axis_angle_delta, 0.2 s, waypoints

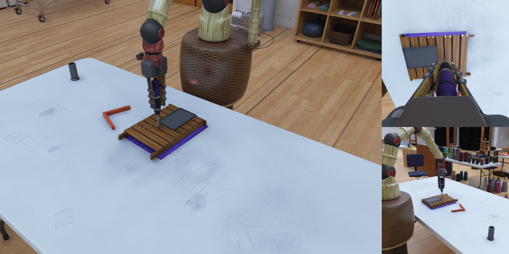R 609 119 168, 3 2 -100, 100 -7 2, 29. Base. Camera 1415 891 828, -65 -49 -58, -60 80 0

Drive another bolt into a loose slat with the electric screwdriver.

position: 0.0 0.0 0.0; rotation: -0.90 -0.28 -0.35 0.2; gripper: 0.0
